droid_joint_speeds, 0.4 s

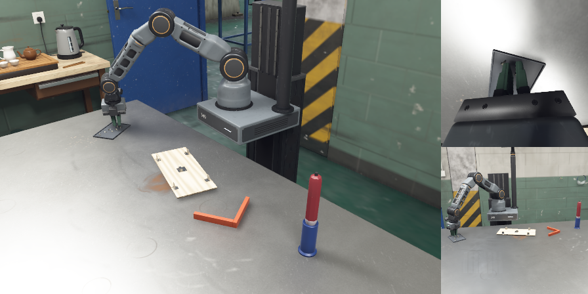R joints 37 52 88 -16 39 -87, 454 -333 786, -8 -15 -99, -89 45 1, 10. Torso joints 480. Base. Camera 964 1217 1477, -50 -73 -47, -82 57 -2

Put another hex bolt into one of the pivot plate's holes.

[0.01, 0.04, -0.02, -0.01, -0.03, 0.00, 0.90, 0.000, 0.000, 0.000, 0.000]
